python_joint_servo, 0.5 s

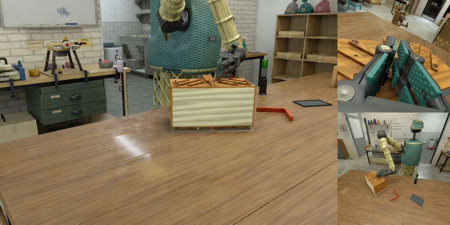R joints 127 19 15 123 54 98 160, 699 -405 217, 48 -87 -14, -87 -49 3, 6. Torso joints 627. Base. Camera 1552 -1230 387, -79 54 -29, 56 83 -1
arm.servo_j([2.220, 0.337, 0.264, 2.143, 0.938, 1.710, 2.794])
arm.gripper.move(0.006)
torso.move(0.627)
base.move(0.000, 0.000, 0.000)

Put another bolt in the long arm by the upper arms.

arm.servo_j([2.208, 0.335, 0.265, 2.138, 0.936, 1.712, 2.801])
arm.gripper.move(0.005)
